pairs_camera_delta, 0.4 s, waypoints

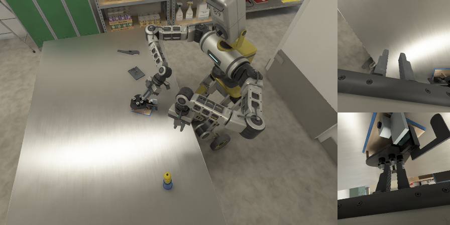R -149 -94 1143, -62 65 44, 41 74 -53, 14. L 49 74 923, -8 67 73, -88 -39 26, 23. Base. Camera 1743, 0 -55 -83

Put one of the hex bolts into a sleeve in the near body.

R: position x=+1 y=+1 z=+2 grip=-13 | L: position x=+0 y=+0 z=+0 | base forward=+0 left=+0 turn_left=+0.0
